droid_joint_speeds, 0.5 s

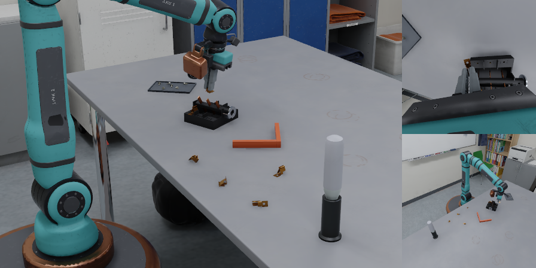R joints 29 -3 116 10 72 152, 534 -217 84, 1 18 -98, -8 -98 -18, 4. Base. Camera -1162 -1178 764, 79 47 -40, 49 -87 -3

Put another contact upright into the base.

[0.05, -0.01, 0.09, 0.02, -0.07, 0.02, 0.95, 0.000, 0.000, 0.000]
